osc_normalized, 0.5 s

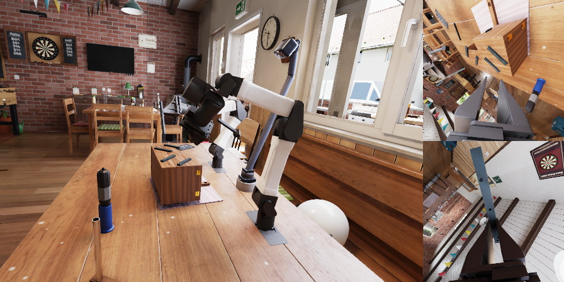R 403 -154 344, 84 50 21, -53 71 47, 12. L 298 170 289, 30 -66 -69, 43 74 -53, 27. Camera 474 923 483, -28 -93 -24, -96 27 7

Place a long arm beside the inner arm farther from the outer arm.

[-0.337, 0.292, 0.199, 0.655, 0.065, 0.524, 0.93, -0.156, -0.449, 0.403, -0.447, 0.033, -0.380, 0.29]
